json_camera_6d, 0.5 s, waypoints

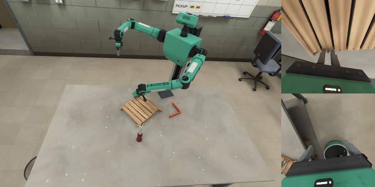R -239 -459 1610, -7 68 73, 0 -73 68, 106. L -37 33 1451, -24 36 90, -91 24 -34, 18. Base. Camera 1127, 8 -68 -73
{"right": {"position": [-0.239, -0.459, 1.610], "rotation": [-0.997, -0.046, -0.057, -0.005, -0.733, 0.681], "gripper": 0.106}, "left": {"position": [-0.037, 0.033, 1.451], "rotation": [0.333, 0.904, -0.269, -0.912, 0.237, -0.335], "gripper": 0.018}, "base": [0.000, 0.000, 0.000]}

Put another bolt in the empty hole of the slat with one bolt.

{"right": {"position": [-0.239, -0.459, 1.610], "rotation": [-0.997, -0.047, -0.057, -0.005, -0.733, 0.680], "gripper": 0.106}, "left": {"position": [-0.036, 0.028, 1.447], "rotation": [0.333, 0.904, -0.269, -0.912, 0.236, -0.336], "gripper": 0.018}, "base": [0.000, 0.000, 0.000]}
